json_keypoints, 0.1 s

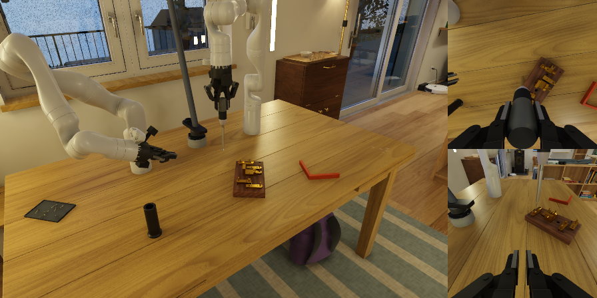R 311 -282 173, -6 89 -45, 100 7 1, 10. L 343 -59 333, 1 -1 -100, 16 99 -1, 31. Camera 1186 -616 687, -73 49 -48, 57 82 -3
{"right": {"points": [318.4, -389.0, 226.4, 296.4, -282.9, 172.6, 326.3, -280.8, 172.9]}, "left": {"points": [341.6, -57.1, 453.3, 347.3, -33.6, 333.0, 339.2, -84.0, 333.6]}}

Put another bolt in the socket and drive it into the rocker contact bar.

{"right": {"points": [305.6, -424.3, 231.6, 278.7, -328.9, 162.3, 308.4, -325.1, 162.5]}, "left": {"points": [349.0, -8.5, 435.8, 352.1, 0.1, 315.7, 348.9, -19.6, 315.9]}}
